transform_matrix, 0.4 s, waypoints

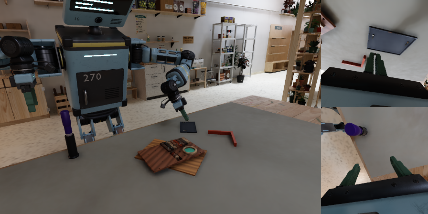R 338 -331 282, 0 0 -100, 100 -7 0, 85. L 408 369 81, 30 37 -88, -77 64 1, 6. Base. Camera 1142 -281 472, -80 51 -31, 55 83 -3
right matrix: 0.072 0.997 -0.003 0.338 0.997 -0.072 0.000 -0.331 0.000 -0.002 -1.000 0.282; gripper: 0.085
left matrix: -0.568 -0.767 0.298 0.408 -0.674 0.641 0.367 0.369 -0.472 0.008 -0.881 0.081; gripper: 0.006
base: 0.000 0.000 0.000

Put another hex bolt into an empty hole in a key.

right matrix: 0.072 0.997 -0.003 0.338 0.997 -0.072 0.000 -0.331 0.000 -0.003 -1.000 0.282
left matrix: -0.643 -0.765 0.035 0.453 -0.764 0.644 0.050 0.304 -0.061 0.005 -0.998 0.088; gripper: 0.000
